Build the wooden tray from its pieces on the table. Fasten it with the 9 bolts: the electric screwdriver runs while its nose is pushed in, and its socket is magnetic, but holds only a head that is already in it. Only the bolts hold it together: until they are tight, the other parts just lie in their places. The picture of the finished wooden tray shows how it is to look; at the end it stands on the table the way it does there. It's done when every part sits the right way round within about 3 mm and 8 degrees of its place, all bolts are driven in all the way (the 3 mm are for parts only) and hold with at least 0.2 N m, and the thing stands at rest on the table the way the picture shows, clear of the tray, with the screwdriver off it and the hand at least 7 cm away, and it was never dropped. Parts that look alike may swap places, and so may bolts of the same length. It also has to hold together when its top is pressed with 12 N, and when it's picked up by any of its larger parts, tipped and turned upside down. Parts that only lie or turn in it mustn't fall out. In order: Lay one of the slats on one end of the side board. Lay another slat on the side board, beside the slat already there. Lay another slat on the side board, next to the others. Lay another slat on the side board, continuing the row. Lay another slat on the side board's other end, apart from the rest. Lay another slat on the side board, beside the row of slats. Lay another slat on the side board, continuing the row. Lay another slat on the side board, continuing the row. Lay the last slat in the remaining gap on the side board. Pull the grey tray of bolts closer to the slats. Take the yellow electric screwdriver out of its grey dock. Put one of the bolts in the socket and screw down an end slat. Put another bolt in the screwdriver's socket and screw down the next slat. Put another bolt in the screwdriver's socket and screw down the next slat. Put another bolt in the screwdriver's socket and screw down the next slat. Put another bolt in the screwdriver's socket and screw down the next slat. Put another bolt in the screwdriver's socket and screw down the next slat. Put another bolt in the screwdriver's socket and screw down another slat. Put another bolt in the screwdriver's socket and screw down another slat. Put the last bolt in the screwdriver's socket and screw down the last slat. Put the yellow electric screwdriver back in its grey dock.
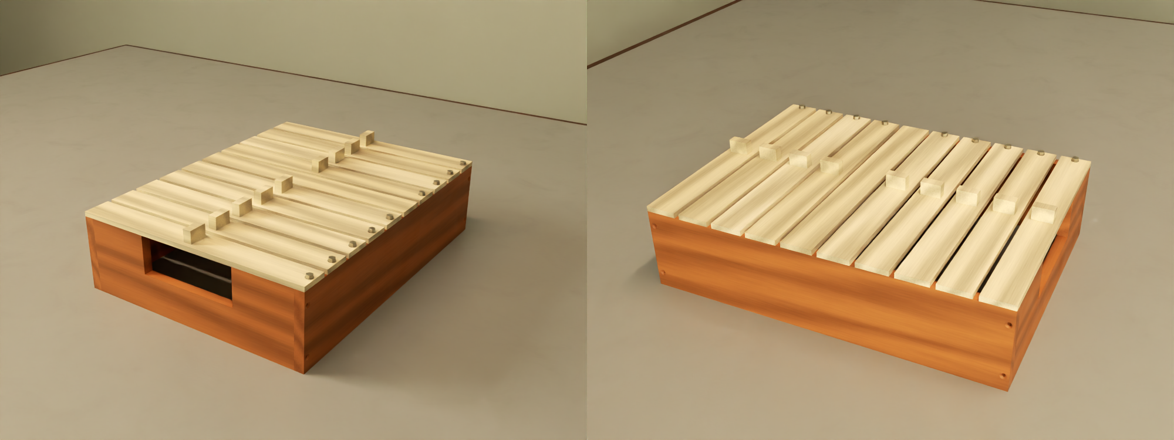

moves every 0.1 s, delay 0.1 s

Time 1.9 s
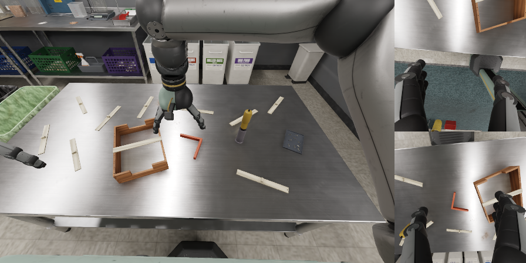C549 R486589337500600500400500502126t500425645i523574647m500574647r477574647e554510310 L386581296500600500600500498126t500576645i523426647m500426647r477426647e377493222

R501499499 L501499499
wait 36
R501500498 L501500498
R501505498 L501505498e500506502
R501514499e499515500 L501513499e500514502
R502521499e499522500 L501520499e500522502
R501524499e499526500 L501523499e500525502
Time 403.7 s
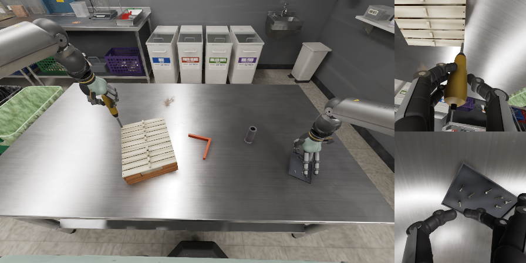C549 R625662354500600501509501400011t500485629i523602629m500513631r477600632e625551289 L399607389497595531404505474031t500520644i523485644m500472646r477483645e382534296

hold
hold
hold
hold
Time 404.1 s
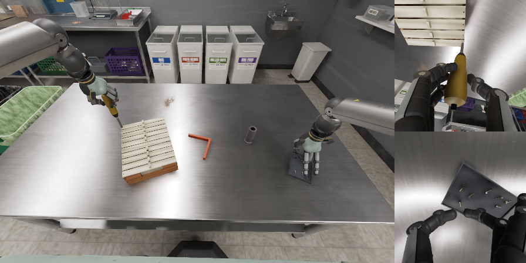C549 R625662354500600501509501400011t500485629i523602629m500513631r477600632e625551289 L399607389497595531404505474031t500520644i523485644m500472646r477483645e382534296

L499504499
hold
hold
hold
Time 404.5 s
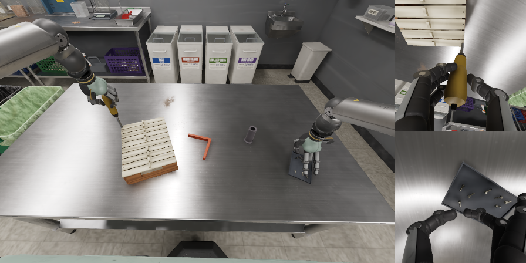C549 R625662354500600501509501400011t500485629i523602629m500513631r477600632e625551289 L399607389497595531404505474031t500520644i523485644m500472646r477483645e382534296

L499504498
hold
hold
L500504499
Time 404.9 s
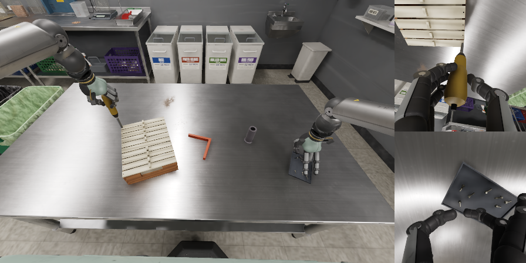C549 R625662354500600501509501400011t500485629i523602629m500513631r477600632e625551289 L399607389497595531404505474031t500520644i523485644m500472646r477483645e382534296

L500505499
hold
hold
hold
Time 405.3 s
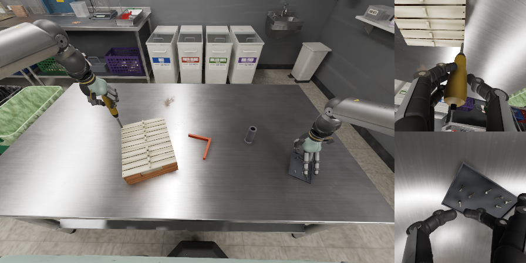C549 R625662354500600501509501400011t500485629i523602629m500513631r477600632e625551289 L399608389496595531404505474031t500520643i523486644m500472646r477483645e382534296

L499505499
hold
hold
L499504499
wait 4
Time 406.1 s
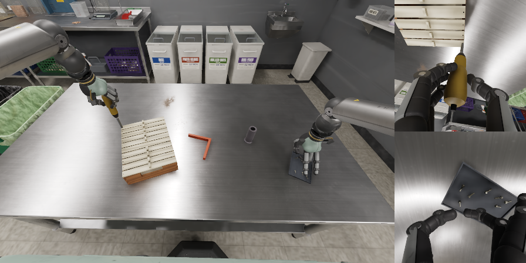C549 R625662354500600501509501400011t500485629i523602629m500513631r477600632e625551289 L399608389497595531404505474031t500520643i523486644m500472646r477483645e382534296

hold
hold
hold
hold
hold
hold
hold
hold
hold
hold
hold
hold
hold
hold
hold
hold
hold
hold
hold
hold
hold
hold
hold
hold
hold
hold
Lr500511496
hold
hold
hold
hold
Lt500475489
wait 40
R499500499 L499503499
R499503499 L499500499
R499507499 L495498498500500498500
R499511499500499500500 L486499495502500492500e487503489
R499512499 L477501493504500486500
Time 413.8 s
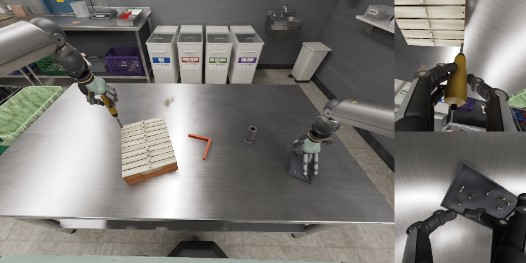C549 R625666354500600500510500400011t500485629i523602629m500513631r477600632e624553290 L396607388501595531404510474031t500520643i523486644m500472646r477483645e379535294

R498509498500499500500 L471504491505500482500
R499505499 L470505490505500481500
R500503499e498509502 L471507491506500482500
R500502499t500503500m500497500r500503497 L476505493505500484500
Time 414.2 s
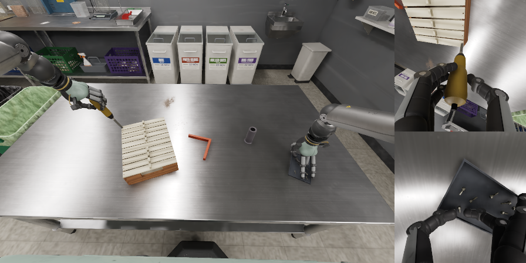C549 R625669354500600500511500401011t500485629i523603629m500513631r477600632e624556291 L386610385526589538410536476031t500520644i523486644m500472646r477483645e370542283

Rt500505500m500495500 L483498495504500488500
Rm500495500 L491492497503500493500
Rt500504500m500495500 L498490497502500497500
Rt500504500m500495500 L504490496502501499500
